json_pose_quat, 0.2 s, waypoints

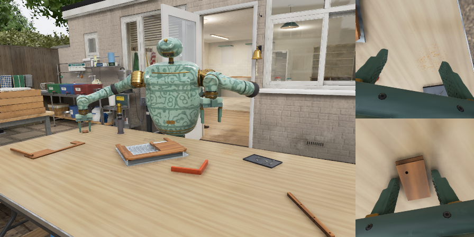R 184 -638 773, 0 0 -100, -63 78 0, 54. L 440 299 921, 0 0 -100, -50 87 0, 86. Base. Camera 1721 428 1182, -95 -23 -19, -23 97 -2
{"right": {"position": [0.184, -0.638, 0.773], "rotation": [0.000, -0.331, 0.943, 0.000], "gripper": 0.054}, "left": {"position": [0.440, 0.299, 0.921], "rotation": [0.001, -0.260, 0.966, -0.001], "gripper": 0.086}, "base": [0.000, 0.000, 0.000]}

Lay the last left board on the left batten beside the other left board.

{"right": {"position": [0.184, -0.638, 0.772], "rotation": [0.001, -0.331, 0.943, 0.000], "gripper": 0.036}}
